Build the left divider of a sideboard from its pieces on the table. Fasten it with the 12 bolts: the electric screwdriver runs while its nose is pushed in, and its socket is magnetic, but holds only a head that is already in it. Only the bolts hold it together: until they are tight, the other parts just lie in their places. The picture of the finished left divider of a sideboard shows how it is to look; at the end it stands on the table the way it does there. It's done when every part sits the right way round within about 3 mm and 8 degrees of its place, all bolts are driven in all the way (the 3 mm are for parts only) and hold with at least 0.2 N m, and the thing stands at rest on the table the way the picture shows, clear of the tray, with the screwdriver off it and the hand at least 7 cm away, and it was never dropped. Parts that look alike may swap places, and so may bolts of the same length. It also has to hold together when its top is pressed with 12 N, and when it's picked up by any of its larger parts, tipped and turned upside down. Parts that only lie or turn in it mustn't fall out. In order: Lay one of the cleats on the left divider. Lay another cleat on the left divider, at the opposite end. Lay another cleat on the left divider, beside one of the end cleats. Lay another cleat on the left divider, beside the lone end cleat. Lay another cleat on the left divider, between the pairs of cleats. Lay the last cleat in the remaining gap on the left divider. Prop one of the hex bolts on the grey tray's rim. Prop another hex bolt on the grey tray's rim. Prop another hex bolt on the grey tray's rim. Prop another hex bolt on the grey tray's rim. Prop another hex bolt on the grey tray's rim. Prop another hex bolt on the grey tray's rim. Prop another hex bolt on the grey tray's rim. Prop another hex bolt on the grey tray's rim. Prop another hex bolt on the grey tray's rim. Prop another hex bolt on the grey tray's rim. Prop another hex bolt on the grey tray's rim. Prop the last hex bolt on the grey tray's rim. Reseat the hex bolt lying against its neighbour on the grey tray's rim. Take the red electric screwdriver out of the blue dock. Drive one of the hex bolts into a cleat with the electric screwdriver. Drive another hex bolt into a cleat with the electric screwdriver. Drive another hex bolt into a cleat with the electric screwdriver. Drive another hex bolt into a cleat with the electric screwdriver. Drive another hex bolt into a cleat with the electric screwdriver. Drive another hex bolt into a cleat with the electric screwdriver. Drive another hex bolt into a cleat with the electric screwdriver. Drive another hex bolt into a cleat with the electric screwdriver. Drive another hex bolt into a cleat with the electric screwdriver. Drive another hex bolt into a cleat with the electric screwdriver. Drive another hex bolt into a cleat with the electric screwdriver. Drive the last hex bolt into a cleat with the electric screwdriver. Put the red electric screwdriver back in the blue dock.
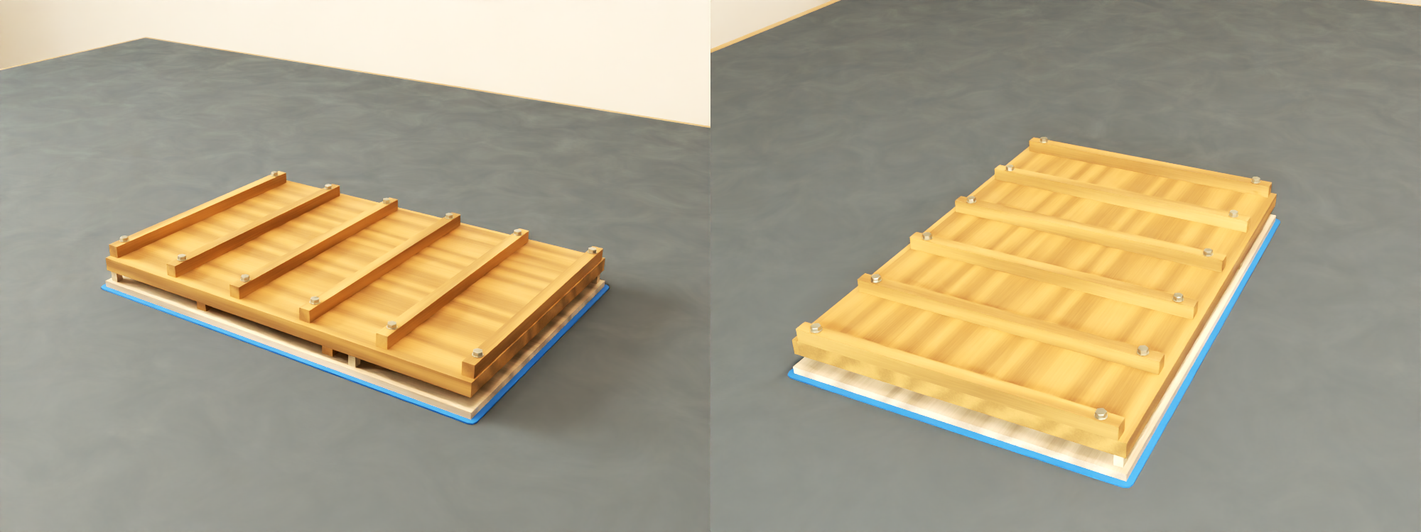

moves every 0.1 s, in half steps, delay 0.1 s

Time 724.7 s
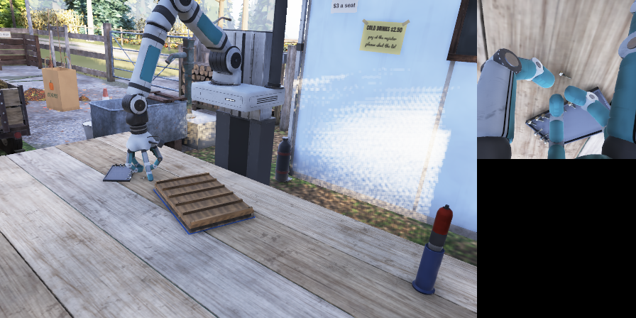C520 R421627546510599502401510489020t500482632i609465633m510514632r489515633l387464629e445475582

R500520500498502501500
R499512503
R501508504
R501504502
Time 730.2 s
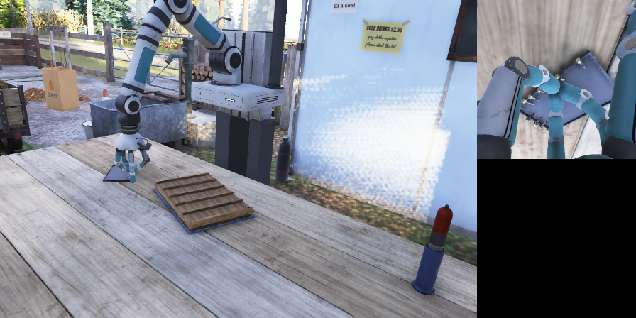C520 R408628549500600500400500501003t500492631i605466636m507507633r493508633l398467638e441476585

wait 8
R504502492
R507508478
R508514474
R505514484
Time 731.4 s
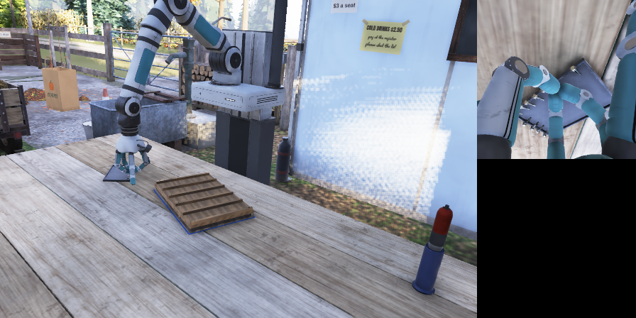C520 R409629545500600500400500501003t500492631i605466636m507507633r493508633l398467638e442477583

R502510493
R500508500
R501506502
R501504502
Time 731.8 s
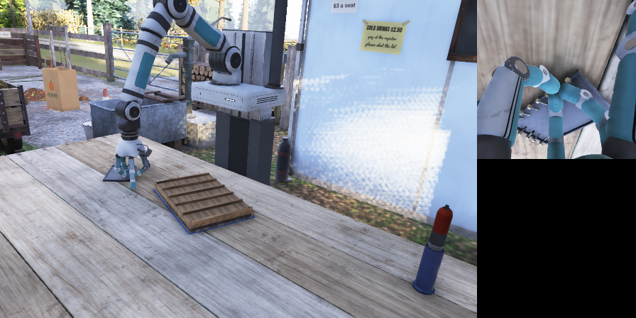C520 R410632543500600500400500500003t500492631i605466636m507507633r493508633l398467638e441480581

R499502503
hold
hold
hold
hold
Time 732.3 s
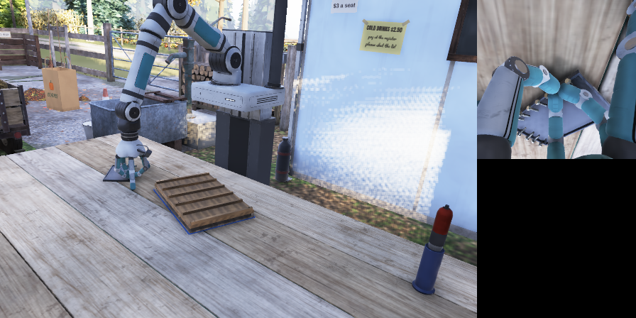C520 R409632543500600500400500501002t500492631i605466636m507507633r493507633l398467638e441480581

hold
Rm498500499r502500499
R501500504500502500500i501500500m499500500r501500500
Rt500499500m500501500r500501500
